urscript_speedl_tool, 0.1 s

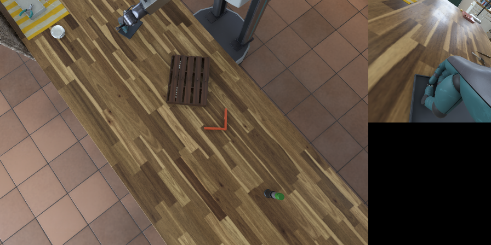R -420 1437 929, -9 98 -16, -54 9 83, 0, tips 18 37 103, 19 58 102, 7 36 86, -8 31 77, -18 32 69. Base. Camera 1434, -2 98 21, 100 2 0

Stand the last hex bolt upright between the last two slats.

speedl(in_tool([0.000, 0.000, 0.000, 0.00, 0.00, 0.00]), a=5)
rq_move(255)
set_thumb([0.000, 0.000, 0.000])
set_index([0.000, 0.000, 0.000])
set_middle([0.000, -0.005, -0.014])
set_ring([0.000, -0.002, -0.012])
set_little([0.011, -0.003, -0.014])
set_base([0.000, 0.000, 0.00])
